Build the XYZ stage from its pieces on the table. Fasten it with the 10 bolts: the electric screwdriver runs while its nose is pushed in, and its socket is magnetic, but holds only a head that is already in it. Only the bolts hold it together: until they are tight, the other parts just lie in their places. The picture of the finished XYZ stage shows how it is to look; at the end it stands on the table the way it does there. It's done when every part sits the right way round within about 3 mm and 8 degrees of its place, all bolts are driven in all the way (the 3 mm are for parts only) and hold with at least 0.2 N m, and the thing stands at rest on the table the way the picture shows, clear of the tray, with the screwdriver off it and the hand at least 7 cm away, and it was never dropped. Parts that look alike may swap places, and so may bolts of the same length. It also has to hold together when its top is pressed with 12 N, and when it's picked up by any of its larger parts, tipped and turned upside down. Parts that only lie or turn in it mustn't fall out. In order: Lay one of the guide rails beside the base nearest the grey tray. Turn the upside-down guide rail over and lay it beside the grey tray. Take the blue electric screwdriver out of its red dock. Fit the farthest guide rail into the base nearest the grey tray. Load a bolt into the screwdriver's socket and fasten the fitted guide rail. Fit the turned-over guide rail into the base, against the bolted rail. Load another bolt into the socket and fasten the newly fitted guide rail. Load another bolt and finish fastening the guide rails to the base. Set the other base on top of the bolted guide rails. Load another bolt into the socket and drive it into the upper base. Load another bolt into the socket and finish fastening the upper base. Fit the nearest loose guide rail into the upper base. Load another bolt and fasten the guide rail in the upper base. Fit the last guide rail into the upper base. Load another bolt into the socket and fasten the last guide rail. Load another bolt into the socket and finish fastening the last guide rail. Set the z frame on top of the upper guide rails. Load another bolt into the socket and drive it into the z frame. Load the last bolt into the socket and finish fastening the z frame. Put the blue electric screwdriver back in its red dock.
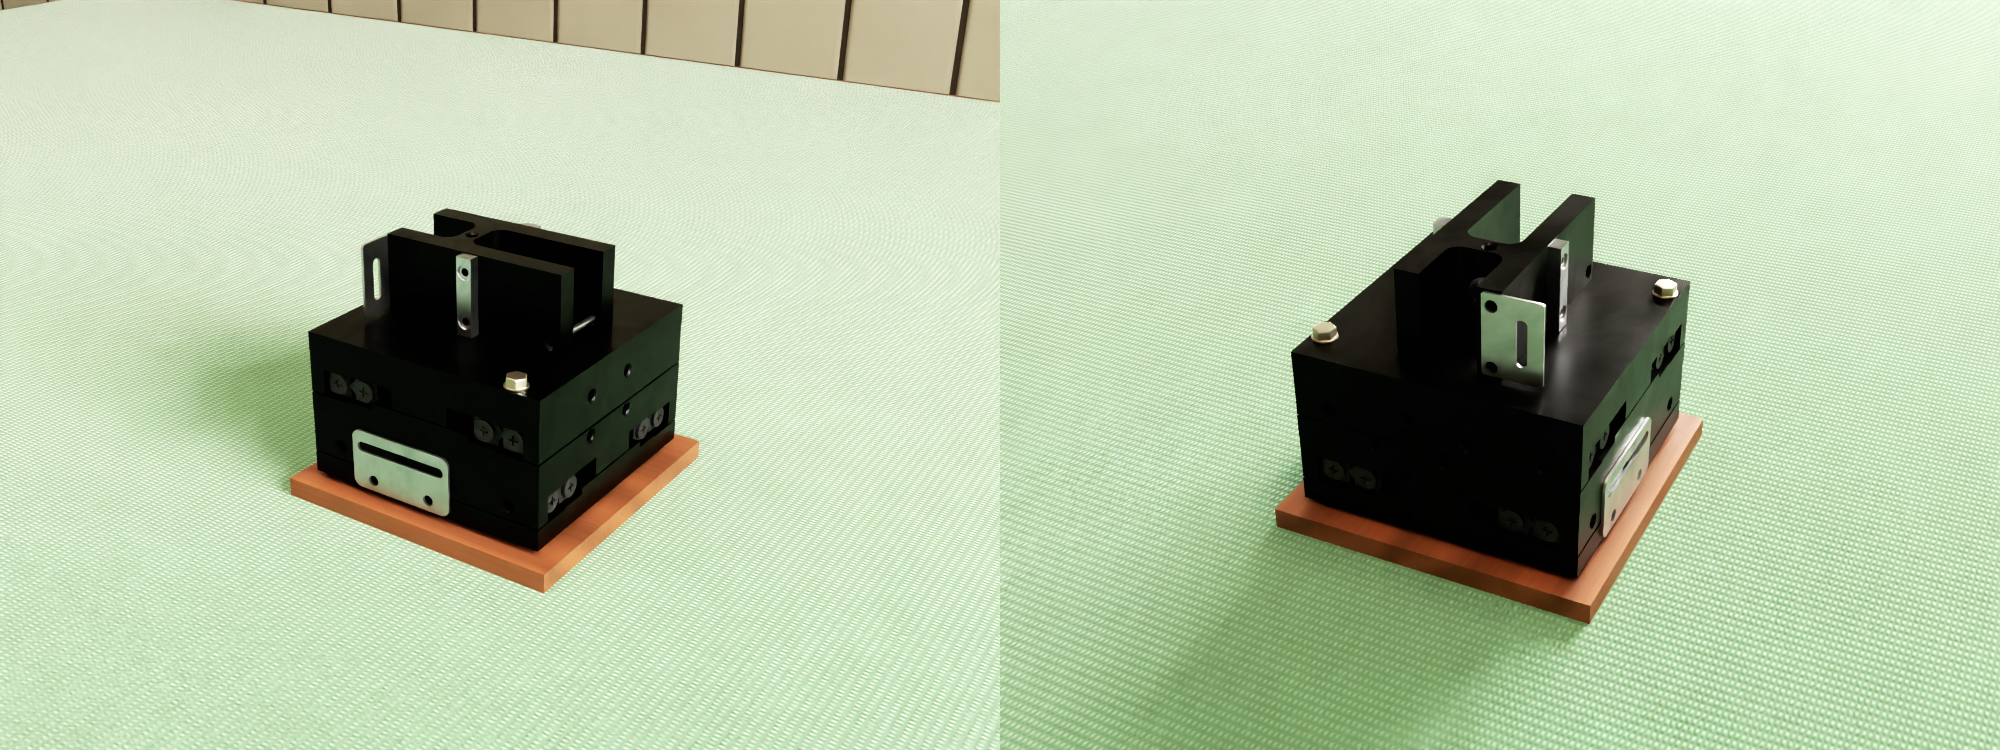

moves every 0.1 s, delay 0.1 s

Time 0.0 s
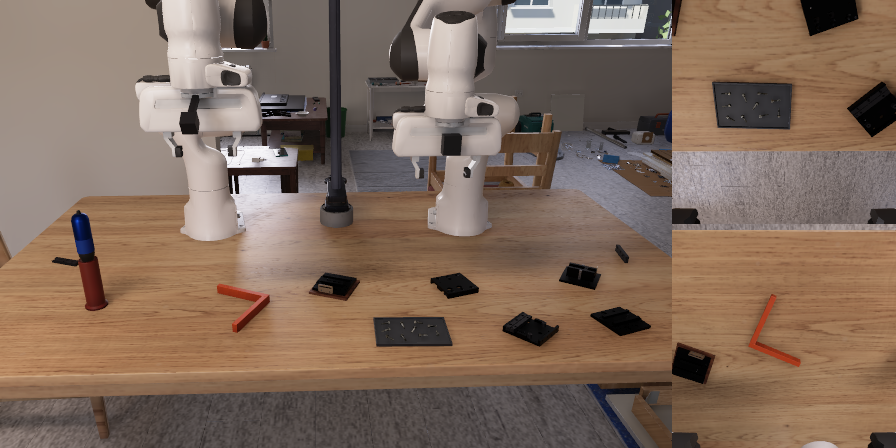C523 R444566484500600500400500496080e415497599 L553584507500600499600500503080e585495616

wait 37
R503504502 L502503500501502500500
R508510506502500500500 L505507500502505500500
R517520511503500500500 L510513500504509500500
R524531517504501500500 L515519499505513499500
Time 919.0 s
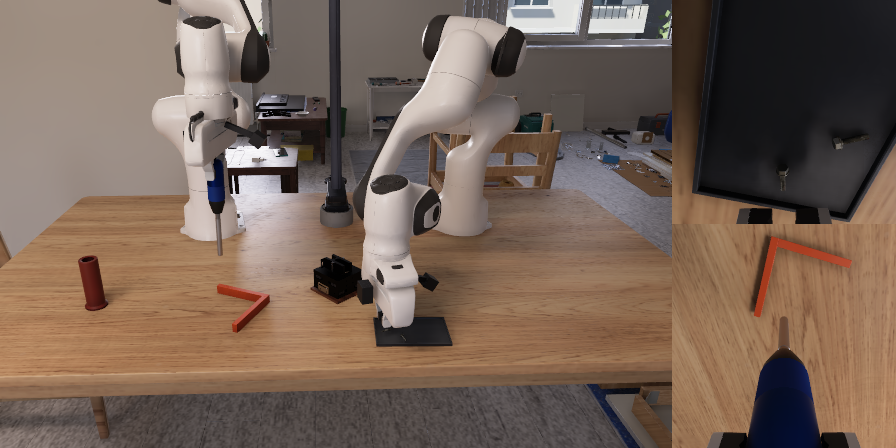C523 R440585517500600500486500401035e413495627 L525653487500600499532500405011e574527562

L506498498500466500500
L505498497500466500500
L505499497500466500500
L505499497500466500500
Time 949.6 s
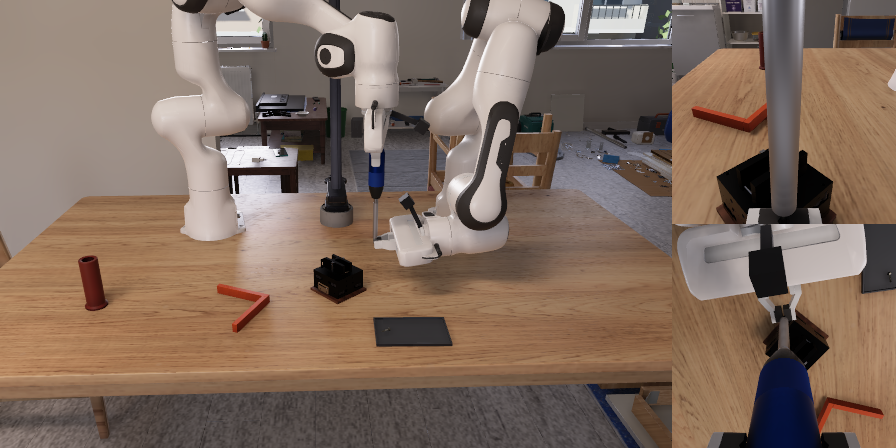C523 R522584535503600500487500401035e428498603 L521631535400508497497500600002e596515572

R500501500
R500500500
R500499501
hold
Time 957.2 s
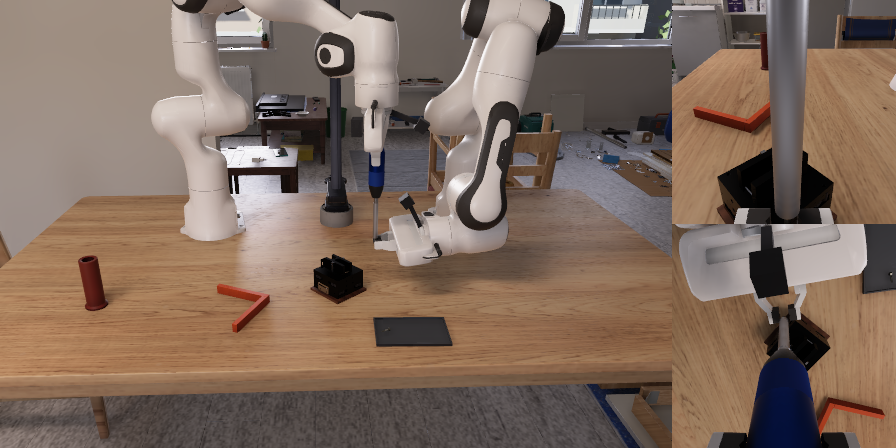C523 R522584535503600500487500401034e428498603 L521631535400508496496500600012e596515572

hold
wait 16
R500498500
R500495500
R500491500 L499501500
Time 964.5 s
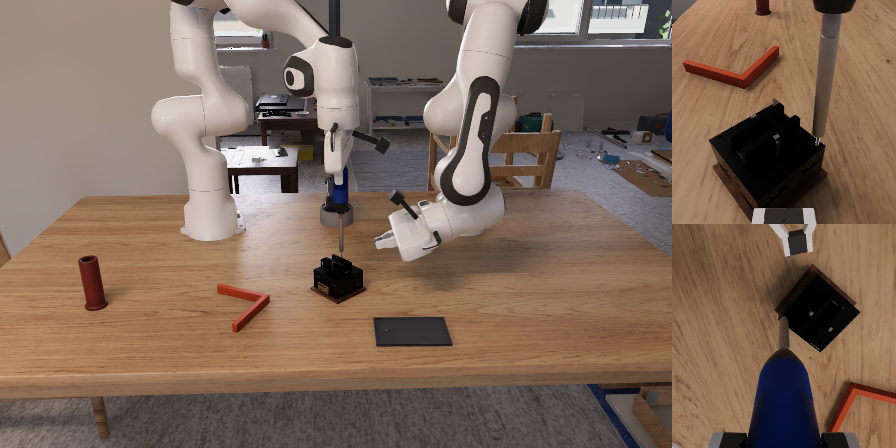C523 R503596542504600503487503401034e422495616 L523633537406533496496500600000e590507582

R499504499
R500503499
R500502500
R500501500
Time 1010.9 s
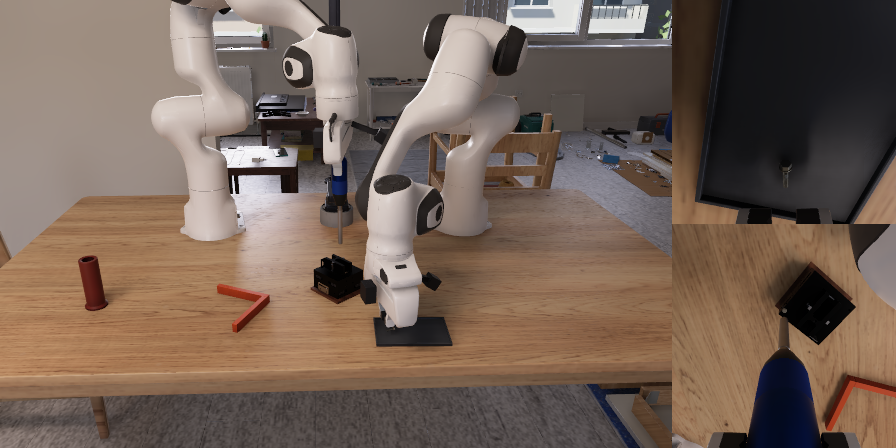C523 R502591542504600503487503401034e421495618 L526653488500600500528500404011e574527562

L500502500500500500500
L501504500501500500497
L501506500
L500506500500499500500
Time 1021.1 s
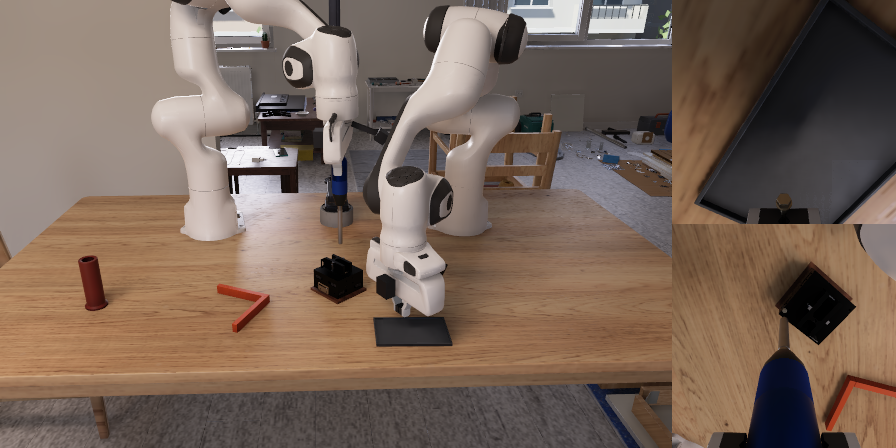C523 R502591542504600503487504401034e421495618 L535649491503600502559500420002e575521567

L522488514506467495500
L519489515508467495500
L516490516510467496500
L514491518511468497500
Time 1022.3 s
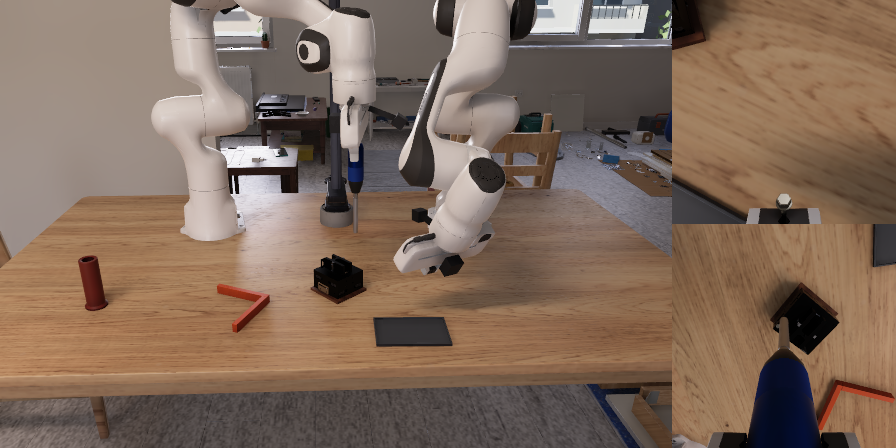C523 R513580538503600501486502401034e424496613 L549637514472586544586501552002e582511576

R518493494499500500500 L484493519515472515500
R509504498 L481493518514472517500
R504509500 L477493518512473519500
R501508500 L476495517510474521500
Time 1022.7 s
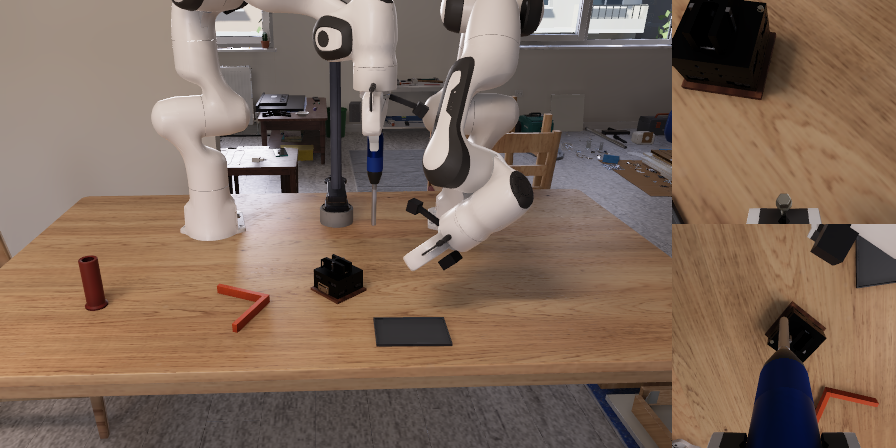C523 R521576535503600500486500401034e427497606 L542634522438567541556501583002e586509578

R500504499 L474495516509475523500
R500500499 L473496517508476525500
L472496518505478526500
L473496517503480525500
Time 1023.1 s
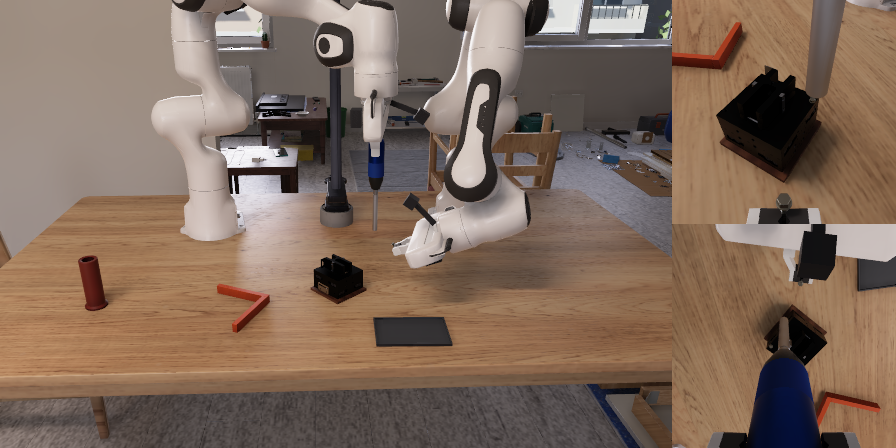C523 R522579535503600500486500401034e427497605 L531632529409537519521501598002e589509578

L479497513502485520500
L486498508502490514500
L494499504501495507500
hold
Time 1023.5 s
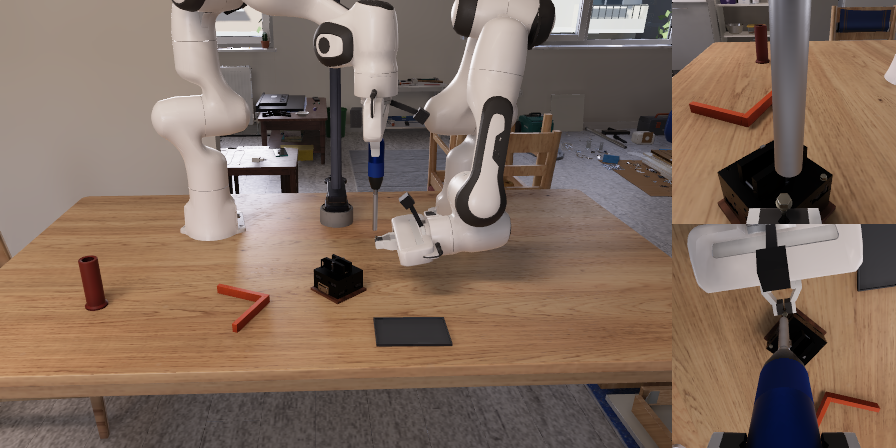C523 R522579535503600500486500401034e427497605 L522631535400510498498500600002e592513573

hold
hold
L499500500
hold
hold
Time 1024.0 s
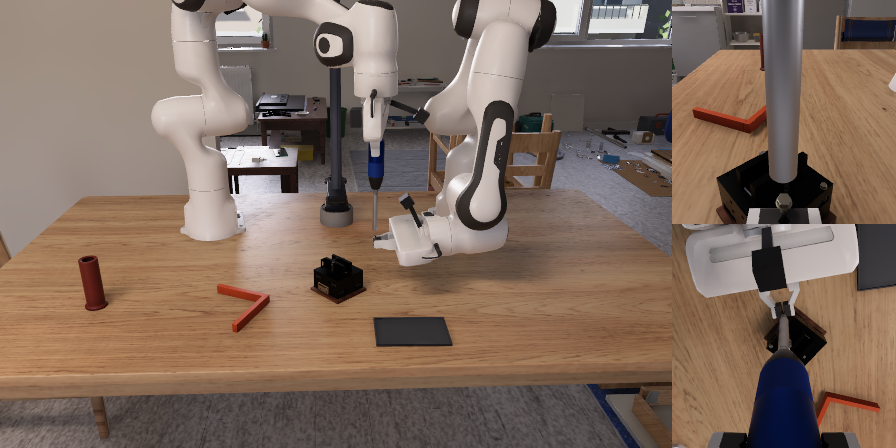C523 R522579535503600500486500401034e427497605 L521631535400508497497500600002e592514572

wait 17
R500500500
R500503500
R501505501
R501505501
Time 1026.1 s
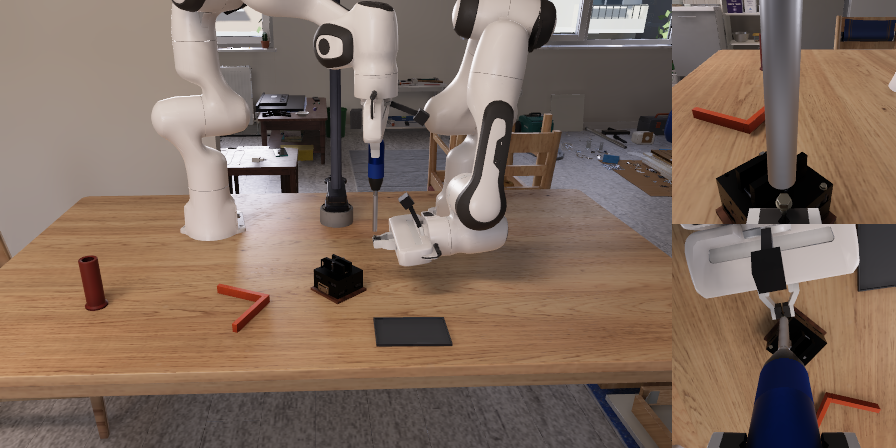C523 R522580535503600500486500401034e427497605 L521631535400508497497500600002e592514572

R500504501
R499504500
R500503500
R500502500
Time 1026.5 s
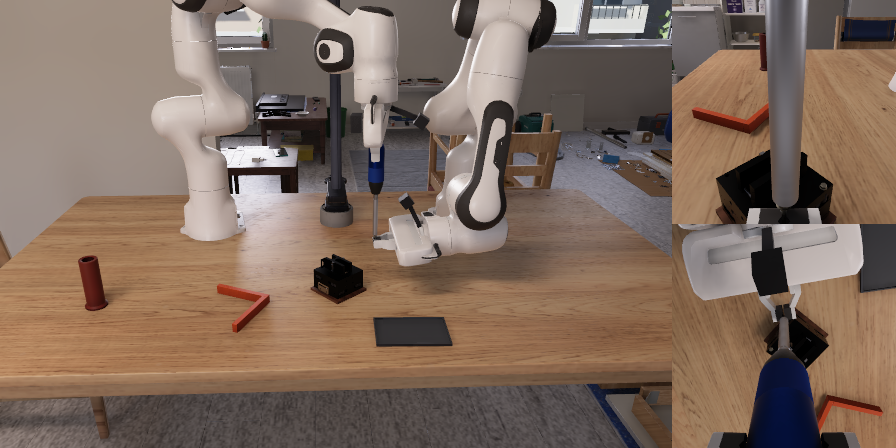C523 R522582535503600500486500401034e428498605 L521631535400508497497500600002e592514572

hold
R499500501
R499500500
hold
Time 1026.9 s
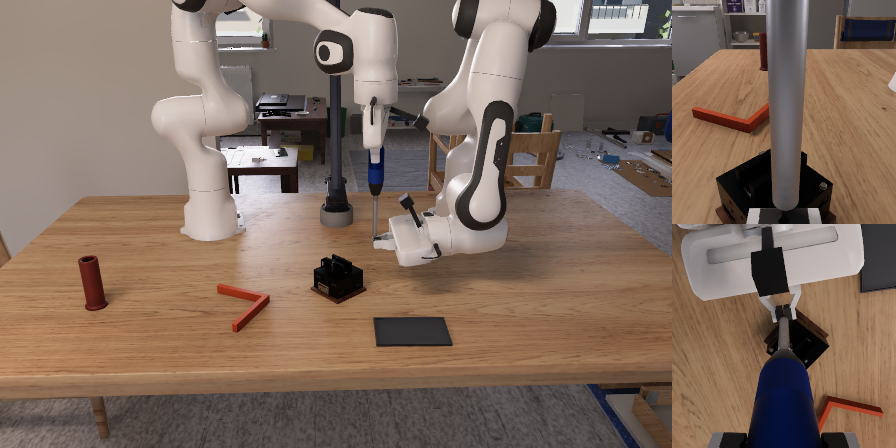C523 R522582535503600499486500401034e428498605 L521631535400508497497500600002e592514572

R500500498
hold
R501499500
R502498501
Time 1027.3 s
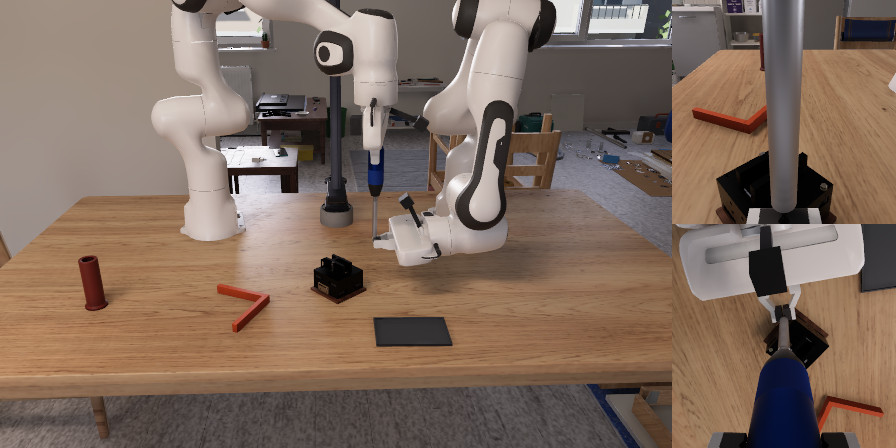C523 R522583535503600500486500401034e428498604 L521631535400508497497500600002e592514572

hold
R501499501
R500499501 L500500500
R499499501
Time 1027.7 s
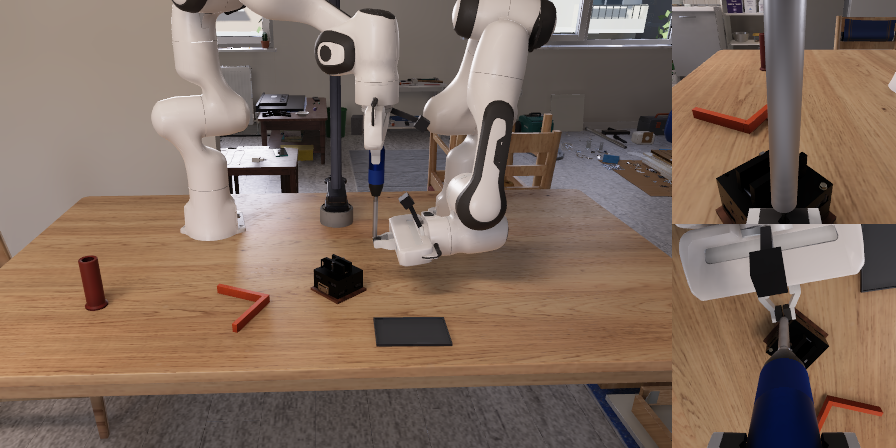C523 R522583535503600499486500401034e428498604 L521631535400508497497500600002e592514572

R499500501500500499500
R500500500
R501501499
R501503499
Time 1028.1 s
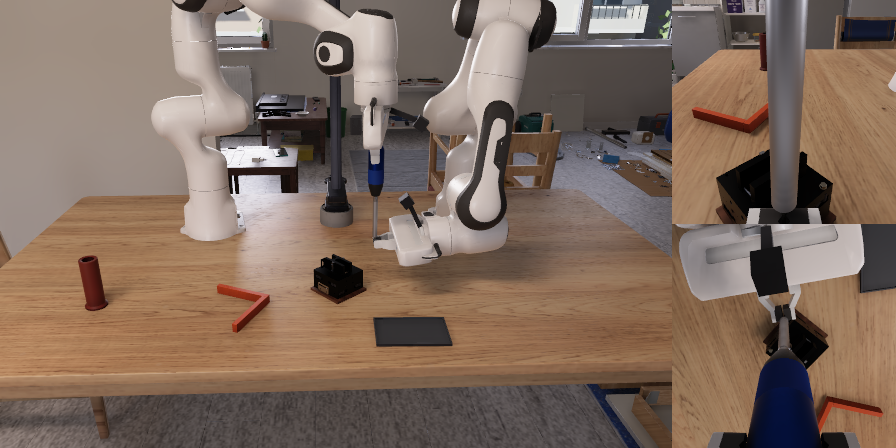C523 R522583535503600499486499401034e428498605 L521631535400508497497500600002e592514572

R500505500
R500506500
R500505500
R500504500
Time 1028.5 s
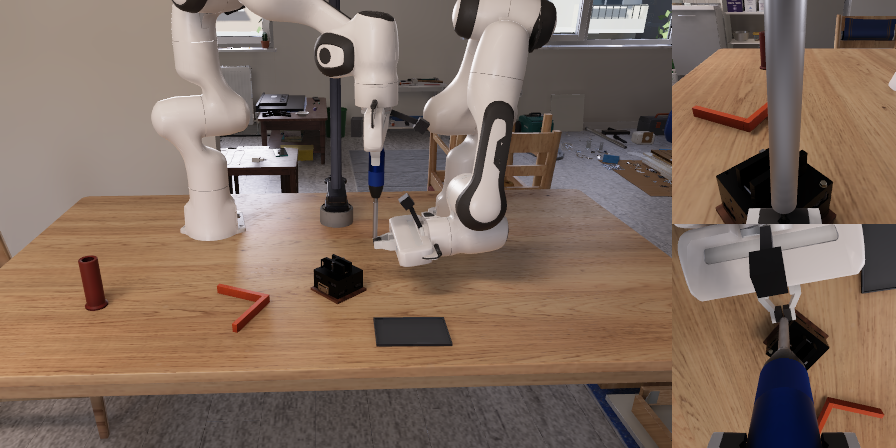C523 R522584535503600499486500401034e428498604 L521631535400508497497500600002e592514572

hold
R500501500
R500499500
R499499500
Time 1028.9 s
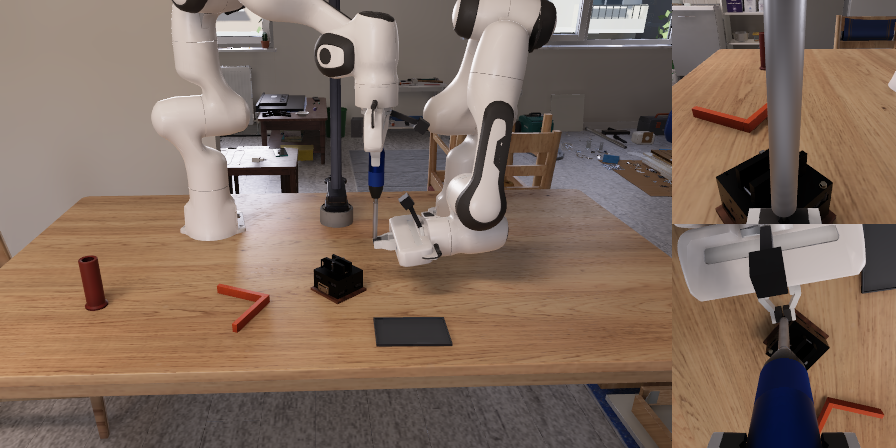C523 R522584535503600499486500401034e428498604 L521631535400508497497500600002e592514572

R499499500
hold
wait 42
L500500500500500500510
hold
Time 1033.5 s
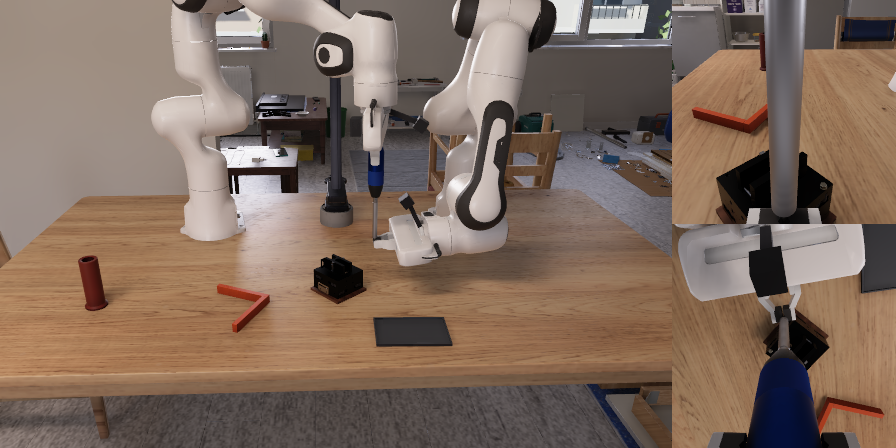C523 R522583535503600499486500401034e428498604 L521631535400508497497500600002e592514572

hold
hold
hold
hold
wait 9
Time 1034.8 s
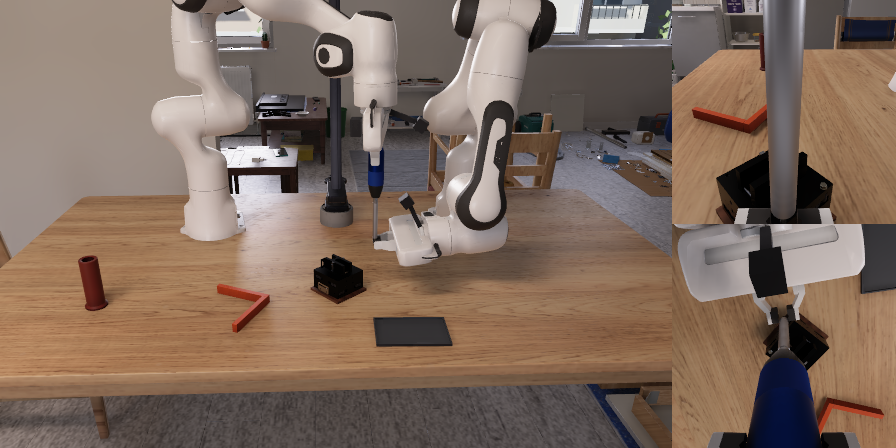C523 R522584535503600499486500401034e428498604 L521631535400508497497500600012e592514572

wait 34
R500496500
R501492500
R501487500 L500501500
R499485500 L500502500
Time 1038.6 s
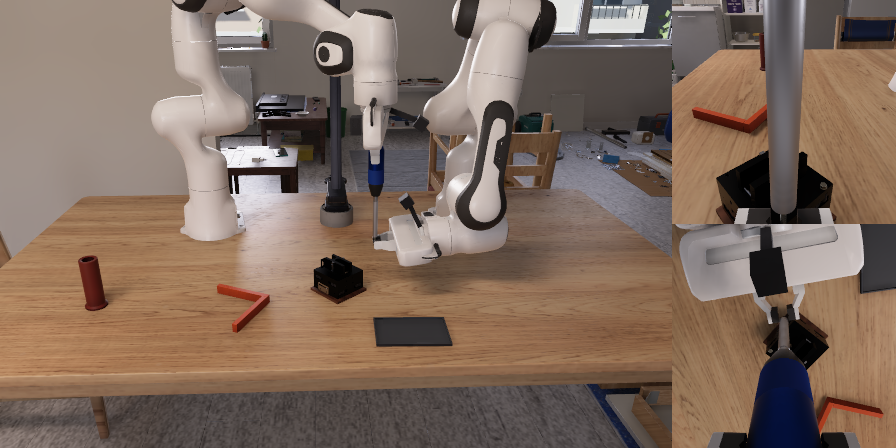C523 R522582535504600499486500401034e428498605 L521631535400508497497500600012e592514572

R493489495 L500503500
R486496489501500500500 L500504500
R475506481 L498503499500497499500
R466515475502500500500 L496500497500494497488
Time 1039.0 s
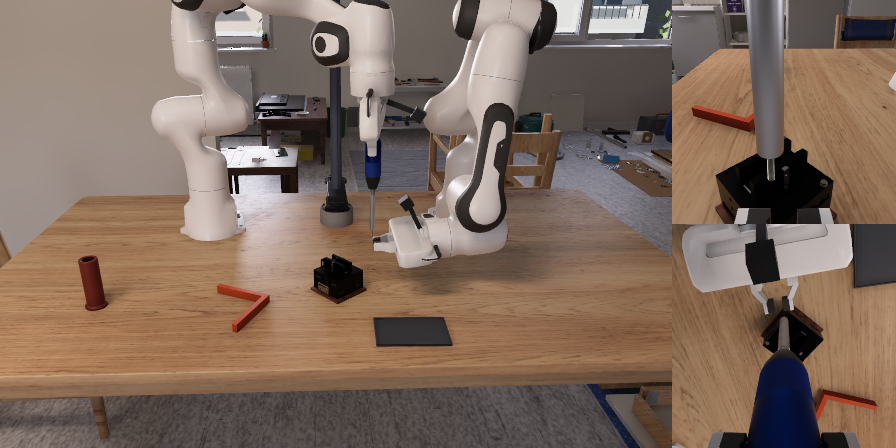C523 R519578533504600500487500401034e426497606 L521632535400508497497500600012e592515571

R461520472 L494496496500489494500
R464521475502501500500 L493494496501485492500
R473518481 L492492497502484492500
R483517488501500500500 L493492498502484492500
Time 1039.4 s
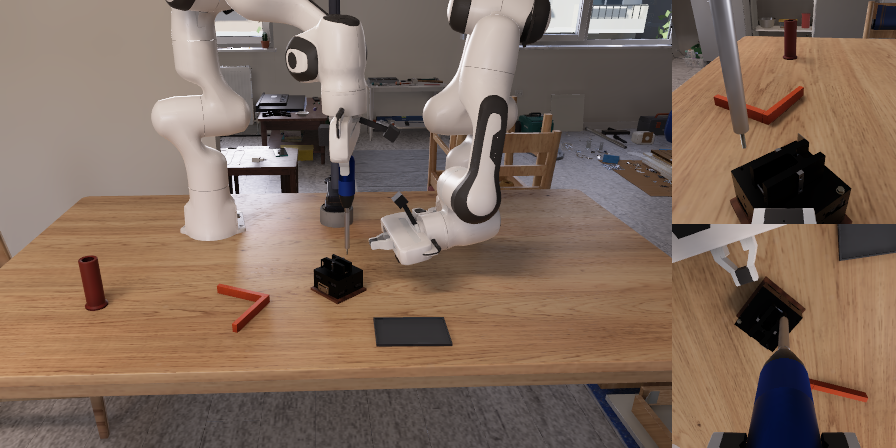C523 R504586522504600502486503401034e424497604 L519631533403515482482500598000e589510577

R493514494 L495494499501487494500
R498514498 L498496500501492496500
R500511500 L499498501501496498500
R500508500
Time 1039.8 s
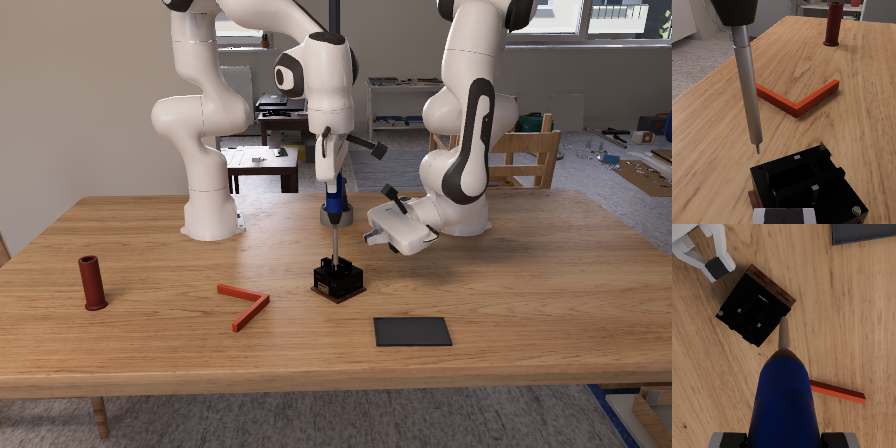C523 R500593518504600503486504401034e425498601 L517628533409524465464500593000e584505586

R500503500
hold
hold
hold
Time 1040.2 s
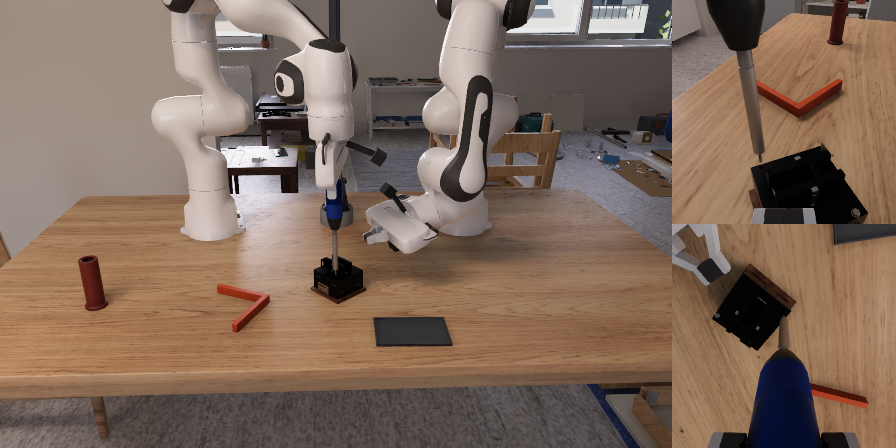C523 R500596518504600503486504401034e425498600 L517628533410525464463500593000e584504587

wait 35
R500501500
R500504500
R500505501
R500503501
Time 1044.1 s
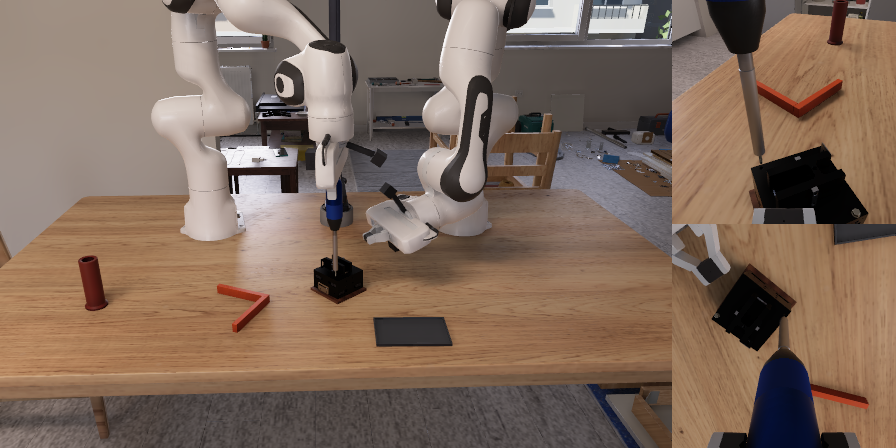C523 R499596518504600503486504401034e425498600 L517628533410525464463500593000e584505587

R500502500
R500502499
R500502499
hold
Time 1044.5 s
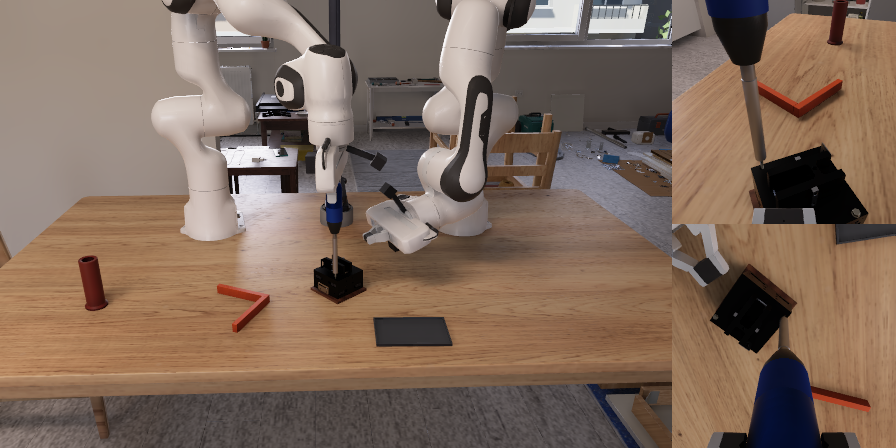C523 R499598519504600503486504401034e425498599 L517628533410525464463500593000e584505587

R499501500
R499500499
R500500498
R501499498
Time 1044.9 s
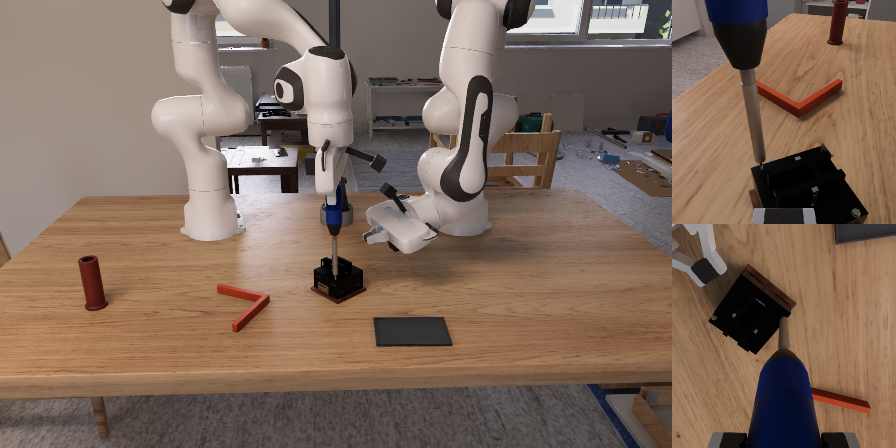C523 R499599518504600503486504401034e425498599 L517628533410525464463500593000e584505587

R502499500
R502499502
hold
R500499502
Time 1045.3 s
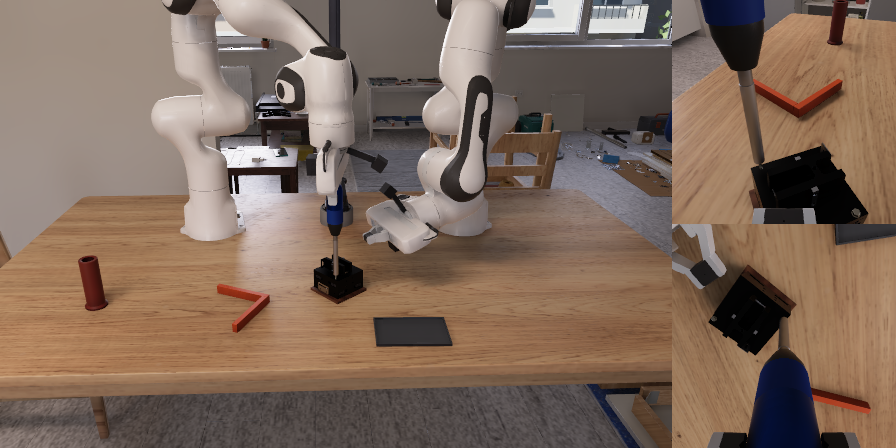C523 R500599518504600503486504401034e426499598 L516628533410525464463500593000e584505587

R499498502500500499500
R498498501
R498499499
hold
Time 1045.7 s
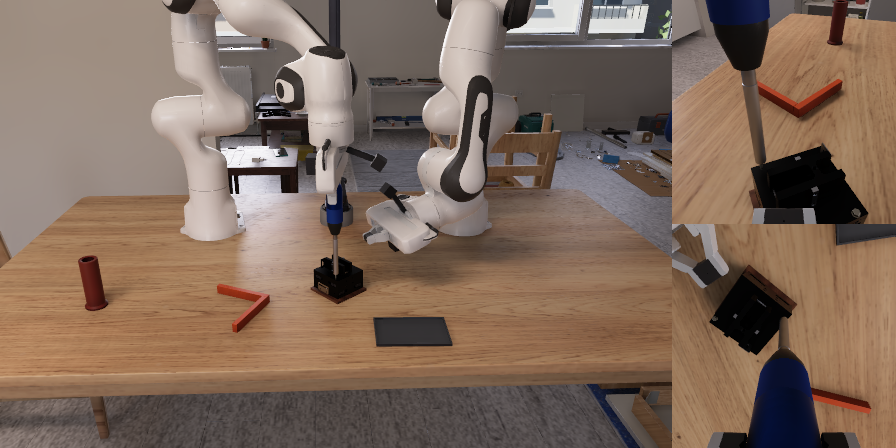C523 R500599519504600503487503401034e425498599 L517628533410524464463500593000e584505587

R500500499
R501500499
R501501500
hold
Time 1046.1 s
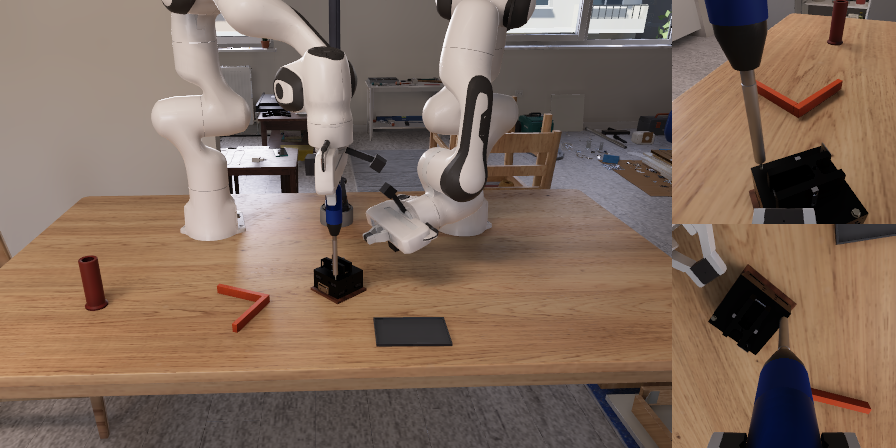C523 R499599518504600503486504401034e425498599 L517628533410525464463500593000e584505587

R500500500
hold
hold
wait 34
L498500499
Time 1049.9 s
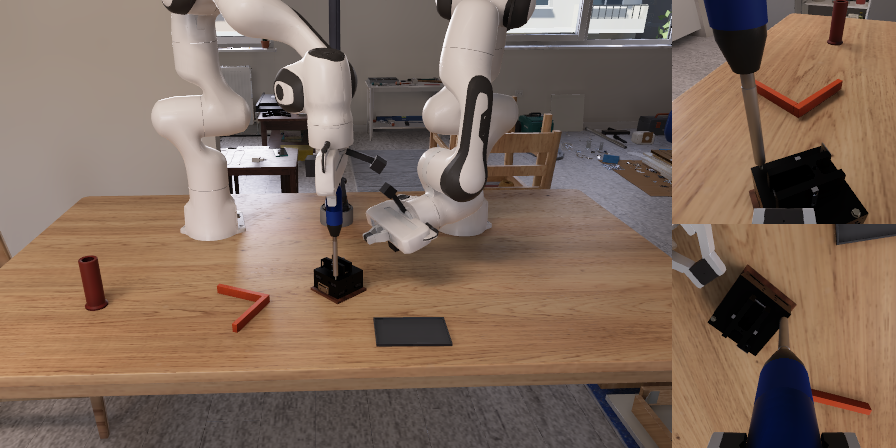C523 R499600518504600503486504401034e425498598 L517628533410525464463500593000e584505587

L494502497
L489505495
L483508493
L479510492
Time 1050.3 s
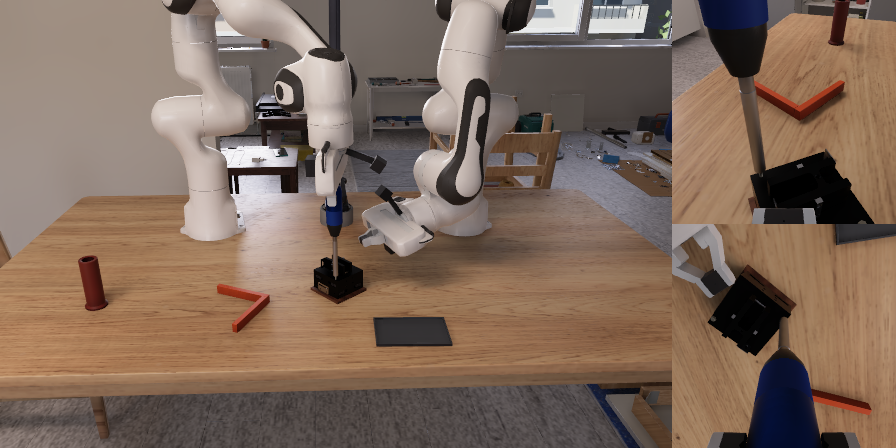C523 R499599518504600503486504401034e425498598 L513630531410524464463500593000e583506584

L477511491
L480511490
L484510493
L490508496
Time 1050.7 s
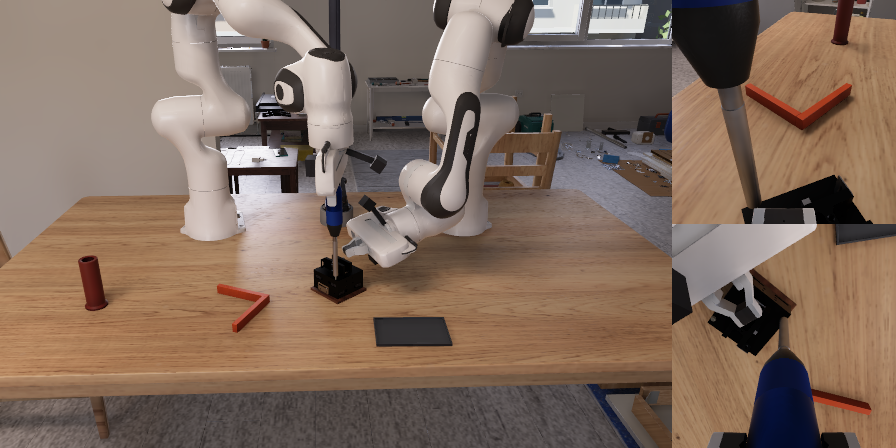C523 R499600518504600503486504401034e425498598 L504634527410524464463500593000e581511576

L494506498
L498504499
L500503500
hold
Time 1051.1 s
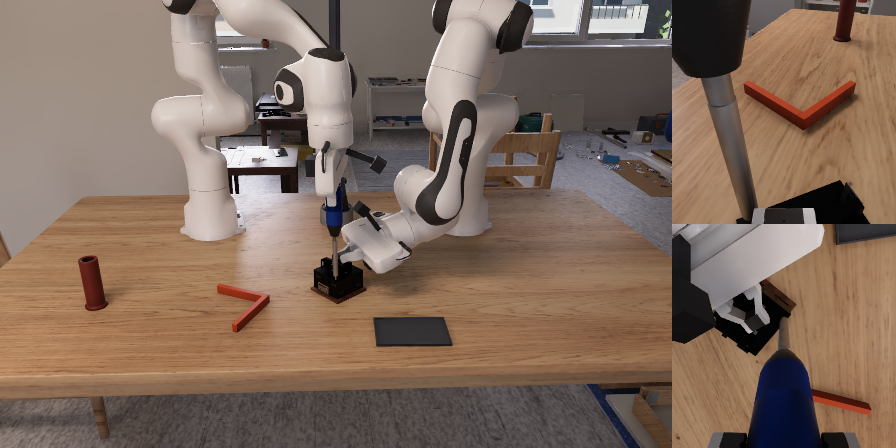C523 R499600518504600503486504401034e425498598 L502637526410524464463500593000e580514573

L500501501
L500501501
L500501500
L500501500
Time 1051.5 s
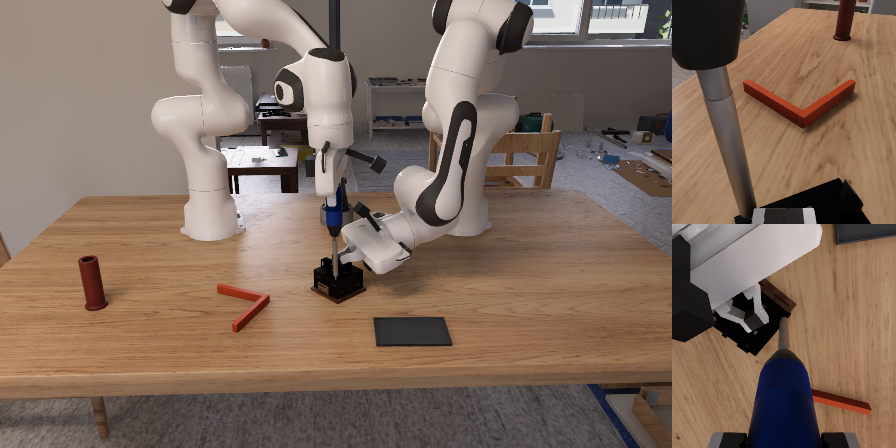C523 R499600518504600503486504401034e425498598 L502637527410524464463500593000e580515573

L500501500
L500501500
L500501500
hold
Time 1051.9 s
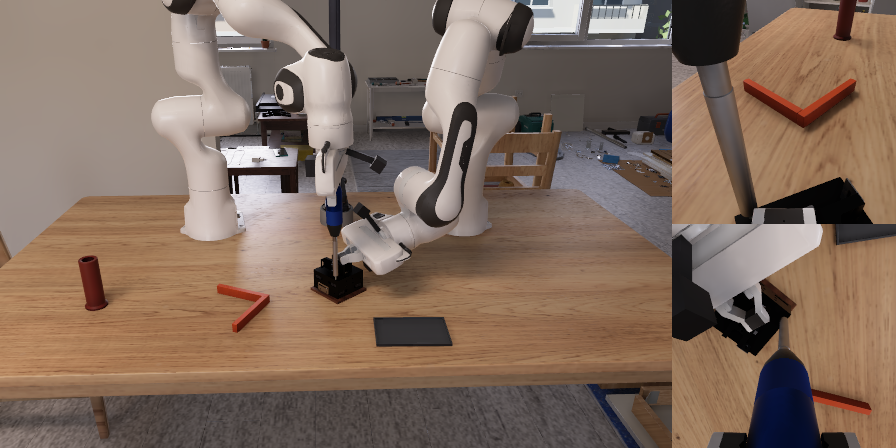C523 R499600518504600503486504401034e425498598 L502638527410524464463500593000e580515572

L500501500
L500501500
L500502500
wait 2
L501503500
hold
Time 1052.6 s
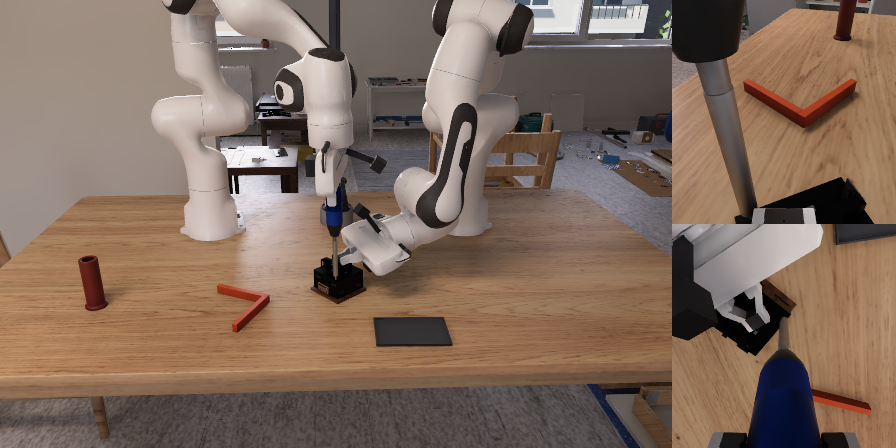C523 R499600518504600503486504401034e425498598 L502638527410524464463500593000e580515572

hold
hold
hold
hold
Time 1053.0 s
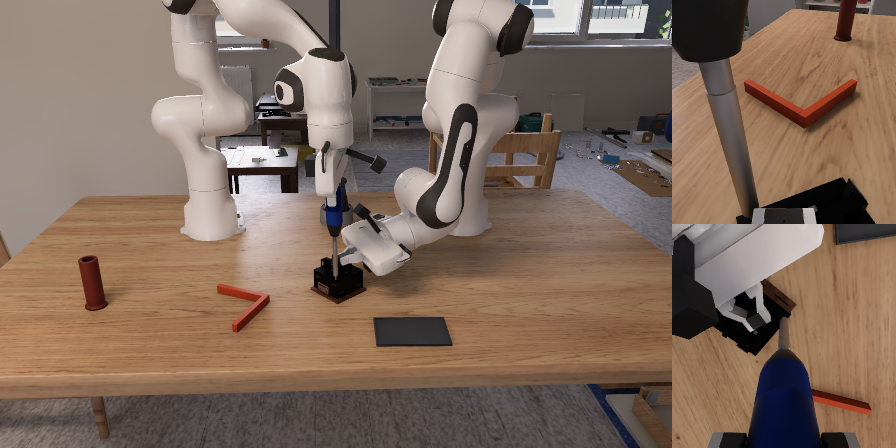C523 R499599518504600503486504401034e425498598 L502638526410524464463500593000e580515572

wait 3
R500501500
R500504500
R501506500
R500505500
R500506500
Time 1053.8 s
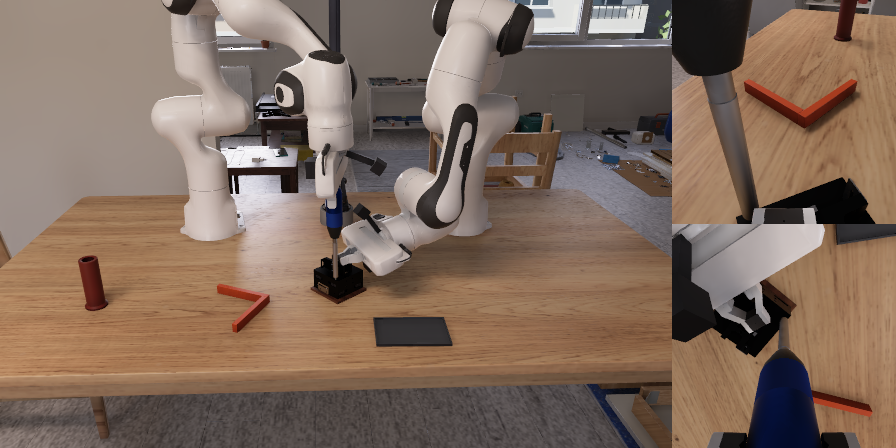C523 R500601518504600503486504401034e426499598 L502638526410524464463500593000e580515572

hold
hold
R500505501
hold
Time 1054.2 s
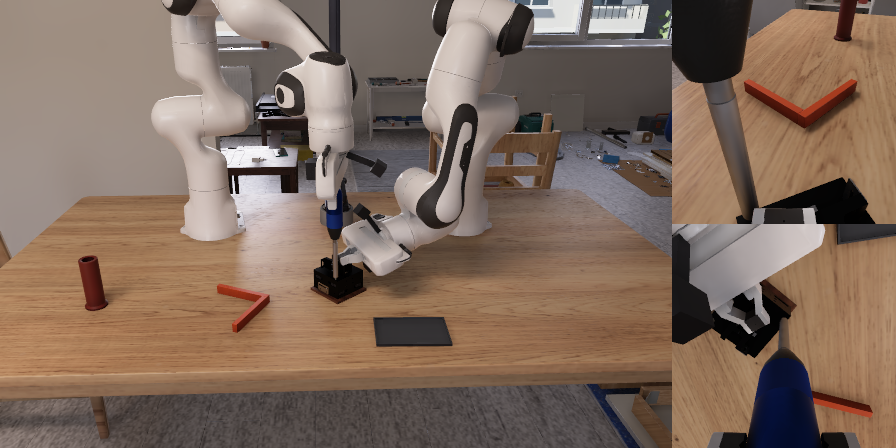C523 R500601518504600504486504401034e426499597 L502638526410524464463500593000e580515572

hold
hold
hold
hold
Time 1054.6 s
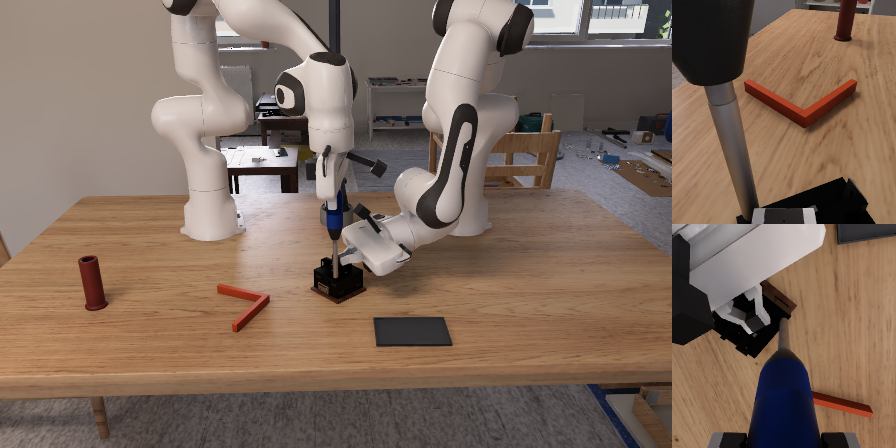C523 R500601518504600503487504401034e426499597 L502638526410524464463500593000e580515572

R500505500
R500506500
hold
hold
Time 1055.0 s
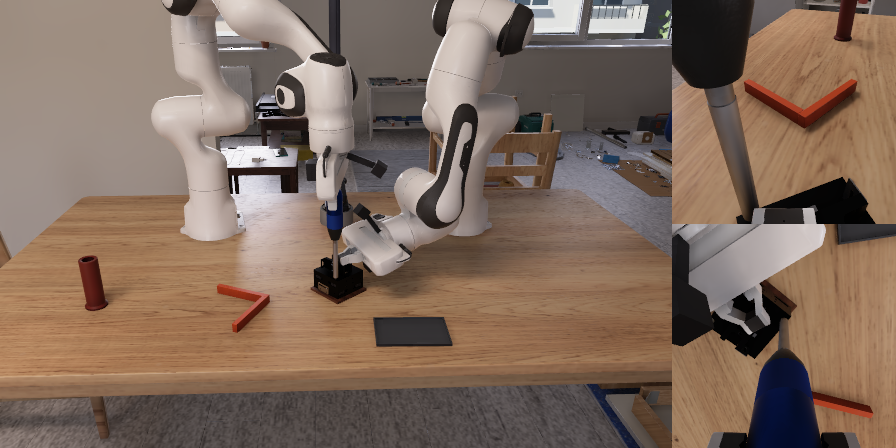C523 R500602518504600504487504401034e426499597 L502638526410524464463500593000e580515572

R499506501
hold
hold
R500506500
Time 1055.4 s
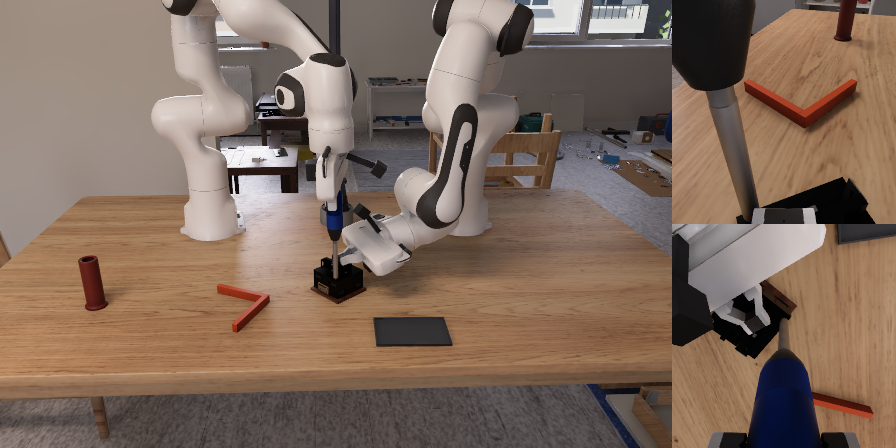C523 R500602518504600503487504401034e426499597 L502638526410524464463500593000e580515572

hold
hold
hold
R499506501
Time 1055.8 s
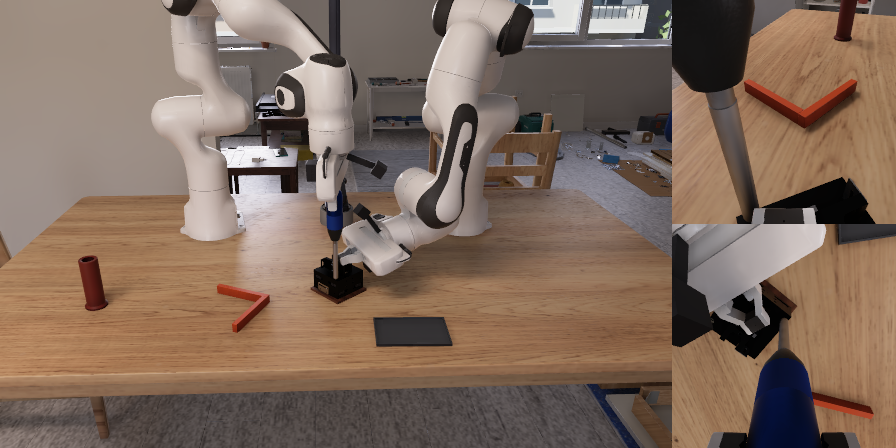C523 R500602518504600504487504401034e426499597 L502638526410524464463500593000e580515572

hold
R500506500
R500506500
hold
